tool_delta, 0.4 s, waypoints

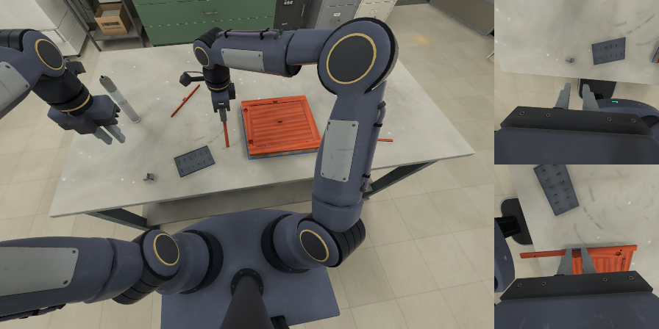R -80 490 439, 0 100 0, -16 0 99, 17. L -349 408 286, 0 100 -1, 99 0 16, 23. Base. Camera 689, 0 89 46, 100 0 0

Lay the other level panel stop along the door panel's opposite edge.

R439489518500501547483 L500500500 B500500500
